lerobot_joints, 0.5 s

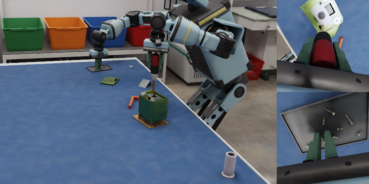R joints 113 41 -100 73 -91 75 -69, 605 -314 15, 0 -1 -100, -98 -20 0, 9. L joints 132 64 -84 88 -85 108 -95, 514 442 266, 0 0 -100, 86 -50 0, 37. Torso joints 369. Base. Camera 1136 2005 807, -31 -88 -37, -95 31 5
{"right_j1.pos": 113.2, "right_j2.pos": 40.7, "right_j3.pos": -100.0, "right_j4.pos": 72.7, "right_j5.pos": -90.6, "right_j6.pos": 75.0, "right_j7.pos": -69.1, "right_grip.pos": 8, "left_j1.pos": 132.0, "left_j2.pos": 64.5, "left_j3.pos": -83.6, "left_j4.pos": 88.5, "left_j5.pos": -84.9, "left_j6.pos": 107.5, "left_j7.pos": -95.0, "left_grip.pos": 34, "t1.pos": 368.6, "forward.pos": 0.0, "left.pos": 0.0, "turn_left.pos": 0.0}

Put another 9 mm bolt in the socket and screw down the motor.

{"right_j1.pos": 113.2, "right_j2.pos": 40.7, "right_j3.pos": -99.9, "right_j4.pos": 72.6, "right_j5.pos": -90.7, "right_j6.pos": 75.0, "right_j7.pos": -69.2, "right_grip.pos": 7, "left_j1.pos": 131.4, "left_j2.pos": 64.6, "left_j3.pos": -83.9, "left_j4.pos": 88.6, "left_j5.pos": -85.0, "left_j6.pos": 106.9, "left_j7.pos": -95.2, "left_grip.pos": 0, "t1.pos": 368.3, "forward.pos": 0.0, "left.pos": 0.0, "turn_left.pos": 0.0}
